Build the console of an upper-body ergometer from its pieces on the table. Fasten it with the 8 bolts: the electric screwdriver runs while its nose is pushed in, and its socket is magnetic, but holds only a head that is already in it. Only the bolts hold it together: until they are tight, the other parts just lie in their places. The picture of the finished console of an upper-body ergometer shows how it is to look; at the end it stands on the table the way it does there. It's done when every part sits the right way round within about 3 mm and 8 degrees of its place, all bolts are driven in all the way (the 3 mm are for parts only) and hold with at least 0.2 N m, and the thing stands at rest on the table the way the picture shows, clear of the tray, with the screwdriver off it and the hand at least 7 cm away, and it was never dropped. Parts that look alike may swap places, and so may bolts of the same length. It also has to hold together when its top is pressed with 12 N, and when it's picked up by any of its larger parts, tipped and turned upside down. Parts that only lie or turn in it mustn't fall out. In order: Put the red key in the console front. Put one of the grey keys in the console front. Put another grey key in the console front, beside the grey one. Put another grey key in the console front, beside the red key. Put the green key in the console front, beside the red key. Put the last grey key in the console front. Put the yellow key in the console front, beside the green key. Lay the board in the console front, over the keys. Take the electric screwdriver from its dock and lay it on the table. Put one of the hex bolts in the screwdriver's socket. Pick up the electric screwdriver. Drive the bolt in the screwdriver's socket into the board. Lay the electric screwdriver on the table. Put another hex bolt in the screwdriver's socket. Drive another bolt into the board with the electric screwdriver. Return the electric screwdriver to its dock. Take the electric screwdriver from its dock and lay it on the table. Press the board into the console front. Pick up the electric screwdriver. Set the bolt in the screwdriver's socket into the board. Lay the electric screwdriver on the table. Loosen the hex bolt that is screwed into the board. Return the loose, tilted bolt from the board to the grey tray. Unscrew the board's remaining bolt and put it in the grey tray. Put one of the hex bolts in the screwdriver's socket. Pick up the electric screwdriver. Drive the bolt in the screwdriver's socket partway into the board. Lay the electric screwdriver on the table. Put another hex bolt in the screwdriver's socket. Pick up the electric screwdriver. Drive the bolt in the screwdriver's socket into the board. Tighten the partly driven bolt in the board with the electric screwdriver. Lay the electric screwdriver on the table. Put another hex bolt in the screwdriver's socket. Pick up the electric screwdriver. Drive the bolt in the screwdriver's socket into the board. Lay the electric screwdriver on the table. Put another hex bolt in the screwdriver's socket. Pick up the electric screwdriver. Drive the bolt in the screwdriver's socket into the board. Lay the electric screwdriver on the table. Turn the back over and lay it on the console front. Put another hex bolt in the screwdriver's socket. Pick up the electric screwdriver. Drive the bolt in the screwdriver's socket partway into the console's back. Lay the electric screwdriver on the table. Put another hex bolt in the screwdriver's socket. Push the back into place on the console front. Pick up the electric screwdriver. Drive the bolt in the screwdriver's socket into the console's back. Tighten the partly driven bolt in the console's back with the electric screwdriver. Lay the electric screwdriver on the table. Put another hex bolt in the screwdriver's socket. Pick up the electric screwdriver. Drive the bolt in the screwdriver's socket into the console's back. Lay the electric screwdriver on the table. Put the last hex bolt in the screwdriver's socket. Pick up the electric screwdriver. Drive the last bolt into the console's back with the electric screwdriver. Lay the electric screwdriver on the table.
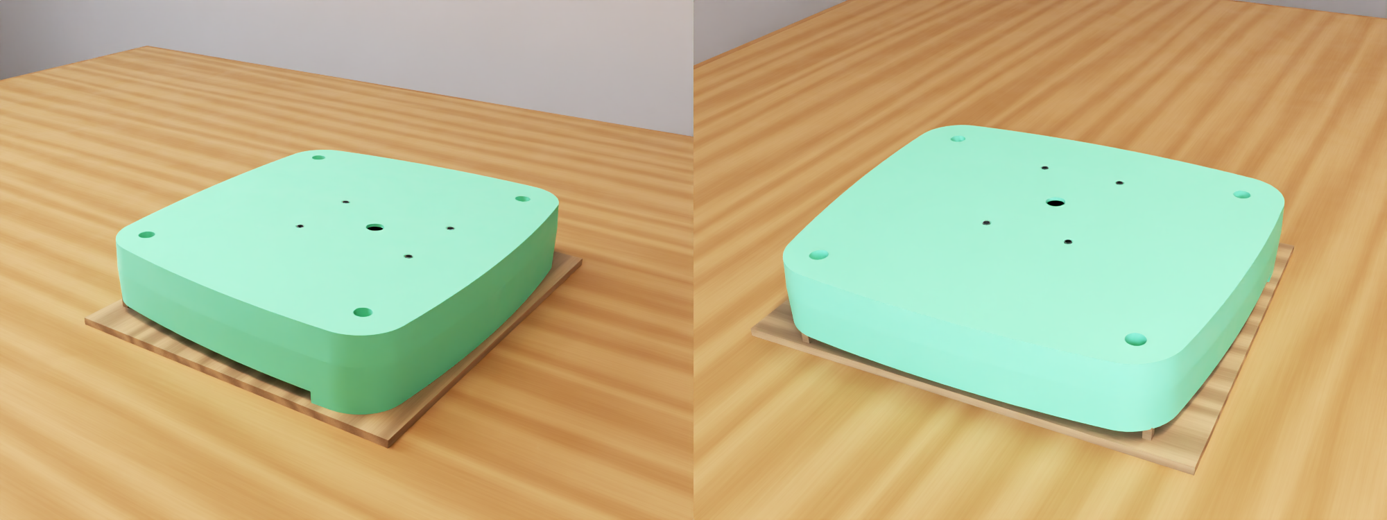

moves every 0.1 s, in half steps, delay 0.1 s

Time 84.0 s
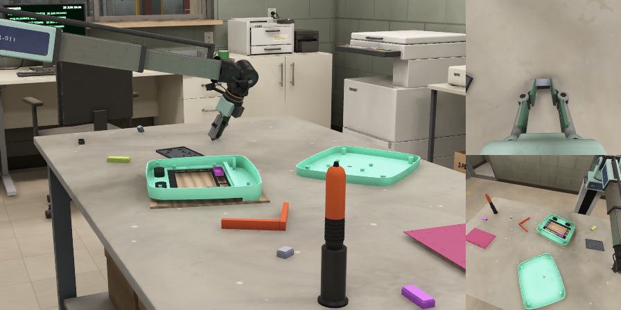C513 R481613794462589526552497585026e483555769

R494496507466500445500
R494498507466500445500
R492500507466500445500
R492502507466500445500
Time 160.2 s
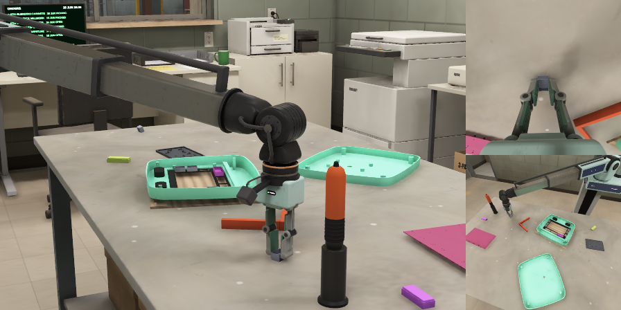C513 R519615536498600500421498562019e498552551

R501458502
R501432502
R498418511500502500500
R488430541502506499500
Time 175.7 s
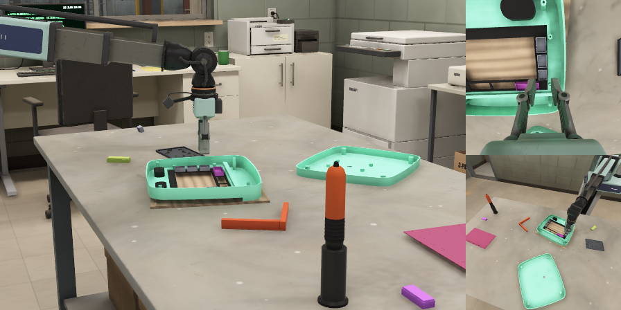C513 R478601682497600501484498599028e455538682

B500539500
B500549500
B500552500
B500548500
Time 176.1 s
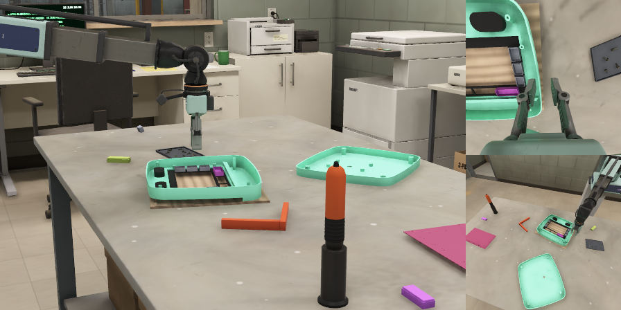C513 R471601698497600501484498599028e449538696

B500538500
B500522500
hold
hold
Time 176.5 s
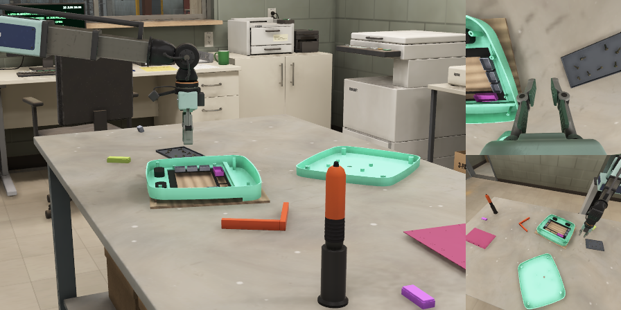C513 R465600711497600501484499599028e442538711

hold
hold
hold
hold
hold
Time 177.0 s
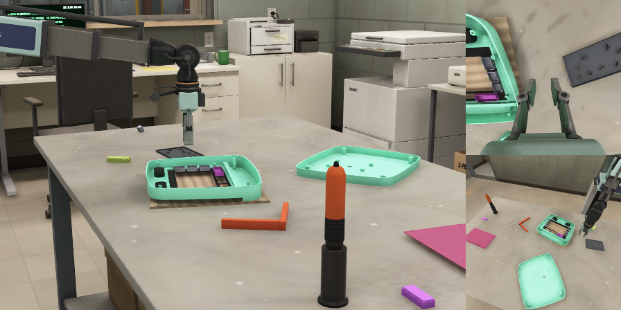C513 R465601710497600501484498599028e442538711

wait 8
R498500501500498500503
R486502503503490497500
R472506505508480493511
R450508509514466486500
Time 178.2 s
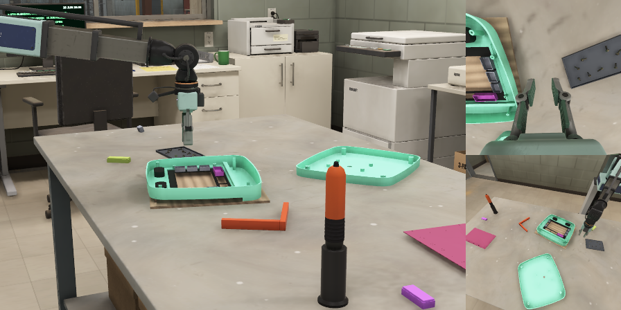C513 R464601711498600502481498598039e442538711

R432512514519454482508
R419512517520446479500
R414512516521442477507
R411512515523440476500
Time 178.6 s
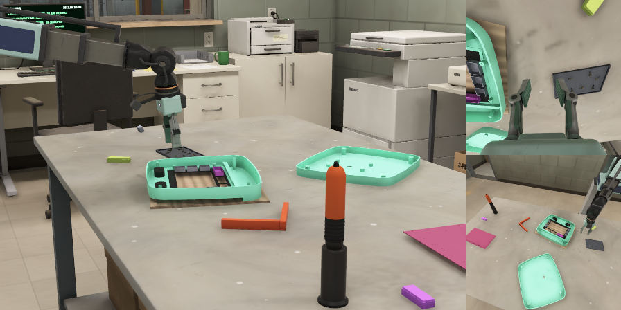C513 R453603713507599513455491589052e427539707

R411512515525440475507
R410512516523440476500
R410512516523438476506
R407510515523438476500
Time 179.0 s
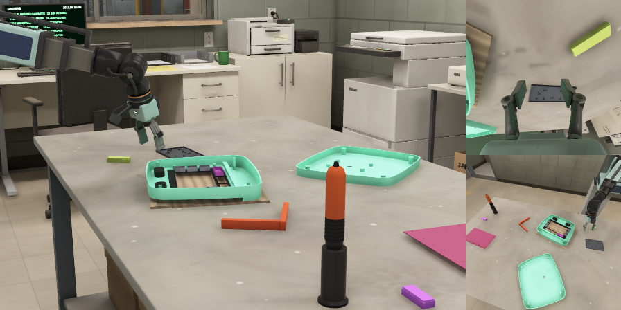C513 R438605716513594531425489566068e407542701

R408508517524438478507
R411508515524442478500
R419508517522446479500
R436508512517456483500
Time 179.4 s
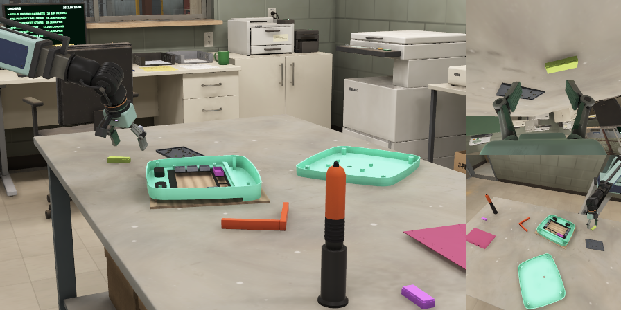C513 R423606719512587548406495534079e392547695

R454506507511468489500
R475504503507482495500
hold
R498502501500498500505
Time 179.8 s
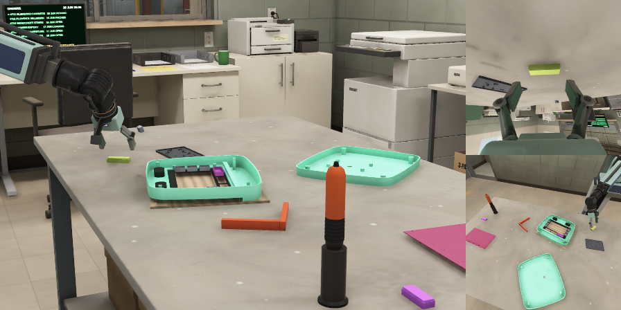C513 R416607721509582556401500516079e385549692

hold
R500500500500500500500
hold
hold
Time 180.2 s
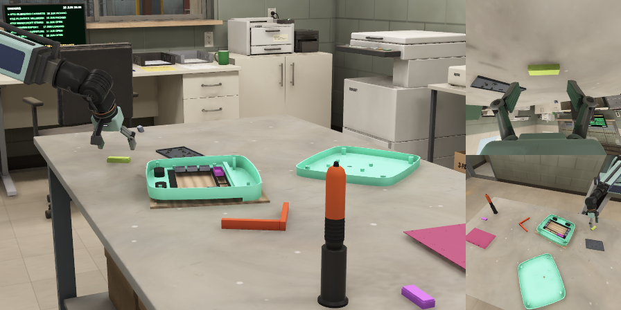C513 R416607721509582556401500516084e385550692

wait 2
R500500500500500500503
R500500500500500500503
R500500500500500500503
R500500500500500500494
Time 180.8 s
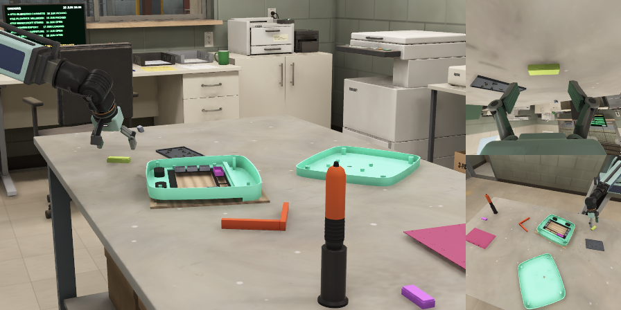C513 R416607721509582556401500516087e385550691

hold
hold
hold
hold
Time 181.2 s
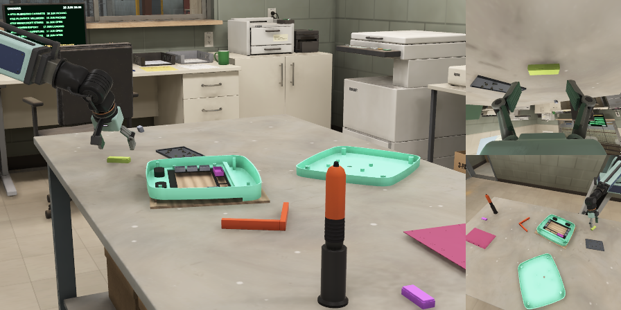C513 R416607721509582556401500516081e385550691

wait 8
R501508502
R500520506
R501530508
R499534509
R498534505
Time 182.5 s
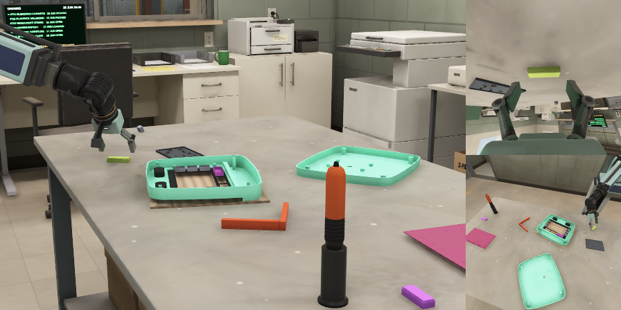C513 R416610722509582556401500516081e386552692

R499532503
R500524500498502501460
R500514500498502501460
R500506500500500500460
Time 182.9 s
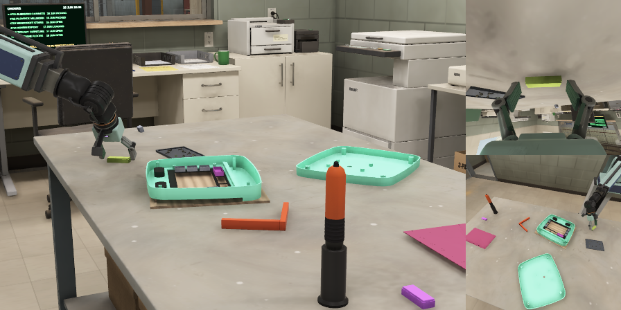C513 R416615723509582556401500516081e386556693

R500502500500500500460
R500502500500500500490
R500500500500500500490
R500500500499500498490
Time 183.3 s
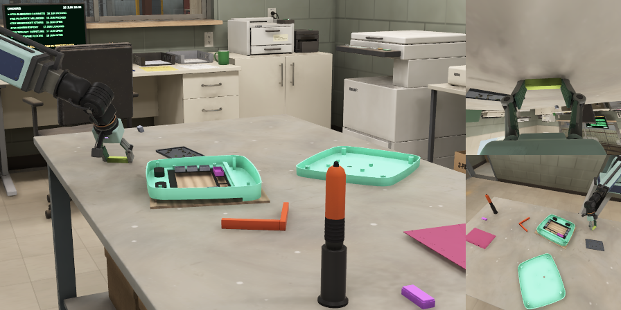C513 R416616723509582556401499517064e386557693

hold
hold
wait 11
R501498502484500504500
R501494504464500508500
